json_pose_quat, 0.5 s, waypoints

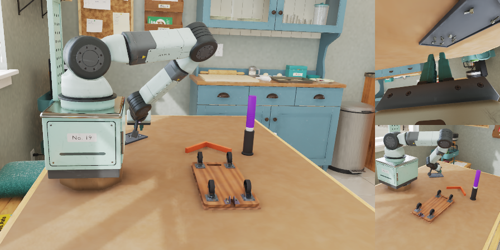R 146 401 57, -1 79 -62, -100 -1 0, 11. Camera 144 -1026 453, 14 95 -26, 99 -14 4
{"arm": {"position": [0.146, 0.401, 0.057], "rotation": [0.308, -0.639, 0.634, 0.310], "gripper": 0.011}}

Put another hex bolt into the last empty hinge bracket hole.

{"arm": {"position": [0.145, 0.404, 0.023]}}
